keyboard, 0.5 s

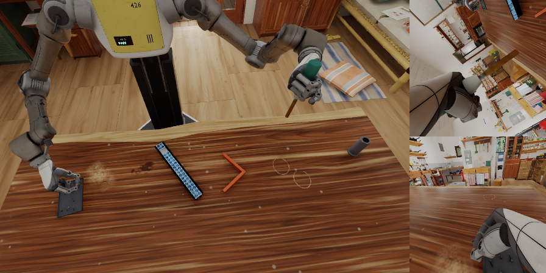R -529 807 323, 60 79 9, 8 6 -100, 0, tips 19 45 122, 20 56 123, 7 48 71, -11 45 63. L 296 426 396, 34 5 -94, 94 4 34, 0, tips 22 -62 116, 21 -39 75, 6 -39 74, -10 -35 68. Base. Camera 869, -2 83 56, 100 2 0

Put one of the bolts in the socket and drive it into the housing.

R> d23 r15 w17 q1 l10 index 0 1 1 L> a110 r1 w2 i1 e21 j2
